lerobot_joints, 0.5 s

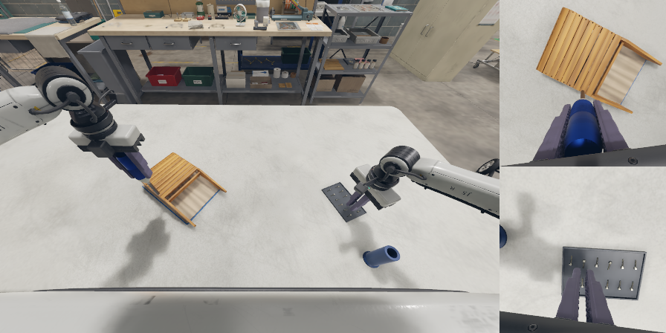R joints 50 66 -73 102 -112 75 -70, 410 -377 36, 1 -5 -100, 95 30 0, 9. L joints 71 63 -68 107 -98 97 41, 437 330 199, 1 1 -100, -1 -100 -1, 37. Torso joints 404. Base. Head 0 52. Camera 145 0 606, 62 0 -79, 0 -100 0
{"right_j1.pos": 50.4, "right_j2.pos": 66.3, "right_j3.pos": -73.1, "right_j4.pos": 101.9, "right_j5.pos": -112.3, "right_j6.pos": 75.3, "right_j7.pos": -70.5, "right_grip.pos": 7, "left_j1.pos": 70.8, "left_j2.pos": 63.4, "left_j3.pos": -68.1, "left_j4.pos": 107.1, "left_j5.pos": -97.5, "left_j6.pos": 97.0, "left_j7.pos": 41.1, "left_grip.pos": 29, "t1.pos": 404.5, "forward.pos": 0.0, "left.pos": 0.0, "turn_left.pos": 0.0, "pan.pos": 0.1, "tilt.pos": 52.0}

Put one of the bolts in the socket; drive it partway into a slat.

{"right_j1.pos": 50.4, "right_j2.pos": 66.3, "right_j3.pos": -73.1, "right_j4.pos": 101.9, "right_j5.pos": -112.3, "right_j6.pos": 75.2, "right_j7.pos": -70.5, "right_grip.pos": 8, "left_j1.pos": 70.5, "left_j2.pos": 64.4, "left_j3.pos": -67.9, "left_j4.pos": 107.1, "left_j5.pos": -97.0, "left_j6.pos": 96.6, "left_j7.pos": 40.2, "left_grip.pos": 0, "t1.pos": 404.6, "forward.pos": -0.1, "left.pos": -0.1, "turn_left.pos": 0.0, "pan.pos": 0.2, "tilt.pos": 52.1}
